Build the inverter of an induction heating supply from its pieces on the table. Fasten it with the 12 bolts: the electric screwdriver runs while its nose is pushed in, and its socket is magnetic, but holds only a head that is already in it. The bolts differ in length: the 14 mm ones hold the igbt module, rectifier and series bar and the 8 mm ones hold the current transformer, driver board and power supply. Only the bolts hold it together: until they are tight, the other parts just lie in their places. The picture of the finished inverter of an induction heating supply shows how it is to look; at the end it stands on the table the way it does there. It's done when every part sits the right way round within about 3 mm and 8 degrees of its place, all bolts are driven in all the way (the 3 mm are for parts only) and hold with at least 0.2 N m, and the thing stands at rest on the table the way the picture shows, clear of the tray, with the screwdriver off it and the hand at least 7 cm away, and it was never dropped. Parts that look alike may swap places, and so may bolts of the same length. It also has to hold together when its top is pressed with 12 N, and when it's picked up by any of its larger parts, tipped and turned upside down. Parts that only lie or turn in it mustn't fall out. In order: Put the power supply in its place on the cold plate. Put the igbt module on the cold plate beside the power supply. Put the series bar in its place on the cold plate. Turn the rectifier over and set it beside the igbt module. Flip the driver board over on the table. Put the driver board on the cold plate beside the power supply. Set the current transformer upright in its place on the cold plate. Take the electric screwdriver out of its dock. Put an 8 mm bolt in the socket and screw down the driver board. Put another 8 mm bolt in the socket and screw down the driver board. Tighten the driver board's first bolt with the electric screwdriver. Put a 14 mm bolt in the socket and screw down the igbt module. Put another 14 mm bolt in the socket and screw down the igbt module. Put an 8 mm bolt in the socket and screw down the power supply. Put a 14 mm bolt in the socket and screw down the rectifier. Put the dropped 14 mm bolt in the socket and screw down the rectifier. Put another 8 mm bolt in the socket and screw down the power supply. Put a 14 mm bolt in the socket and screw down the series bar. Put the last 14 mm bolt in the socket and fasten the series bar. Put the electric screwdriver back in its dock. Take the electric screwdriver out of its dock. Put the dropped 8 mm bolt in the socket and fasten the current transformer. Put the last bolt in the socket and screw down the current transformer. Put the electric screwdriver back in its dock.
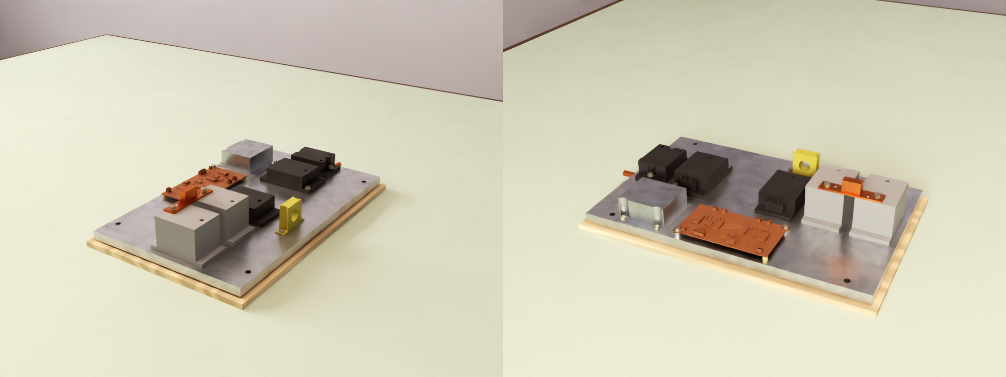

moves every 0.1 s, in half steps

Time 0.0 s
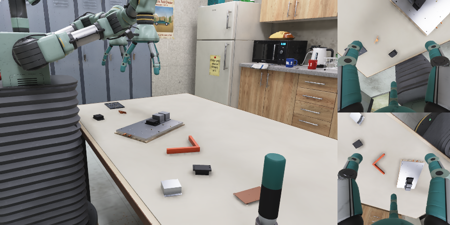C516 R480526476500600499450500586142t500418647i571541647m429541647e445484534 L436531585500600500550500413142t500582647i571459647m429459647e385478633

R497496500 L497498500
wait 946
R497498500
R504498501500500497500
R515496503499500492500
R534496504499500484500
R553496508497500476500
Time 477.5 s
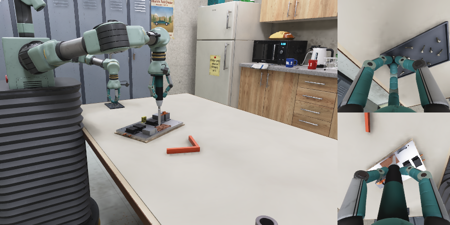C516 R490560524501600501402501518027t500478646i519512646m483511646e454500462 L409603673500600500550500413008t500512647i510494647m490494647e340525680

R497524500
hold
hold
hold
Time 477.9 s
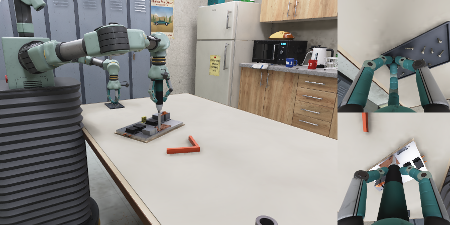C516 R490564524501600501402501518027t500478646i519512646m483511646e455502461 L409603673500600500550500413007t500512647i510494647m490494647e341526680

hold
Li501500500m499500500
hold
Lt500501500
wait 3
Lt500501501
Li501500501
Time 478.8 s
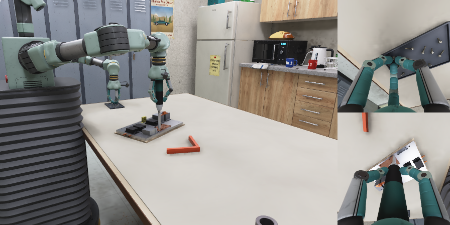C516 R490564524501600501402501518027t500478646i519512646m483511646e455502461 L409603673500600500550500413007t500512646i510494646m490494646e341526680

hold
hold
Lt500502501
hold
Lm500499501
Li502500501
hold
hold
Lt500502501
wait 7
Li502500501
Lm499498501
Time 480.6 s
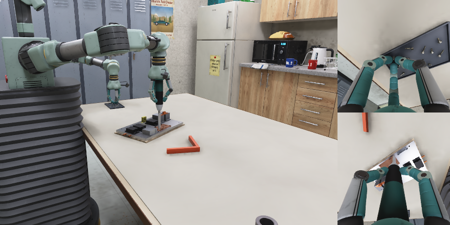C516 R490564524501600501402501518027t500478646i519512646m483511646e455502462 L409603673500600500550500413007t500512647i510494647m490494647e341526680

hold
Lt500503501
hold
Lt500496500i496503500m504502500
R497496500 Lt500495500
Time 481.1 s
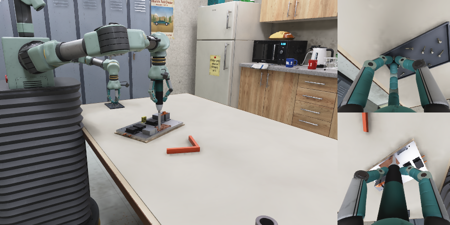C516 R490564524501600501402501518027t500478646i519512646m483511646e455502462 L409603673500600500550500413005t500511647i509495647m491495647e341526680

R497498500 Lt500494500i495503500m505503500
R496500502 Lt500495500i496502500m505503500
R496500502 Lt500487493i483509489m516510489
R496500502 Lt500475483i470517474m530518474
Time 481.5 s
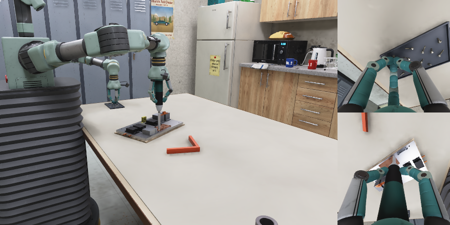C516 R490565524501600501402501518027t500478646i519512646m483511646e455502462 L409603673500600500550500413000t500506647i505498647m494497647e341526680

R498500503 Lt500468475i462521461m538522461
R497500500 Li464520463m537521462
R497500500 Lt500470477
R497500500 L497496500
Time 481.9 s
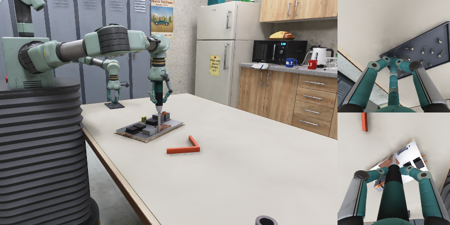C516 R490565524501600501402501518027t500478646i519512646m483511646e455502462 L409603673500600500550500413000t500504646i504499646m495496646e341526680

R497500500 L497490500
L497480500
L497470498
L498470499
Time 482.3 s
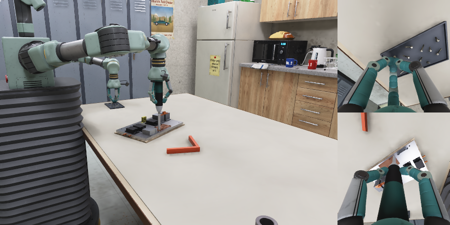C516 R490566524501600501402501518027t500478646i519512646m483511646e455503462 L409601673500600500550500413000t500504646i504499646m495496646e340525680

L498474499
hold
hold
hold
